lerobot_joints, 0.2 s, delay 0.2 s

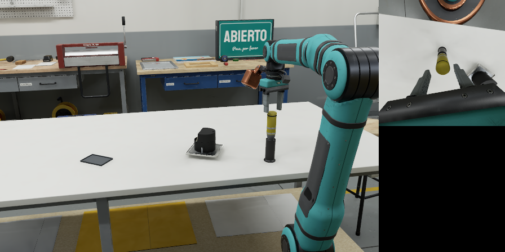R joints 4 -19 114 0 84 -24, 465 -28 226, 1 0 -100, -34 94 0, 56. Camera -814 509 607, 94 -15 -32, -16 -99 -2
{"j1.pos": 4.0, "j2.pos": -18.7, "j3.pos": 114.2, "j4.pos": 0.2, "j5.pos": 83.9, "j6.pos": -23.9, "grip.pos": 51}

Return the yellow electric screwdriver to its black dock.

{"done": true}
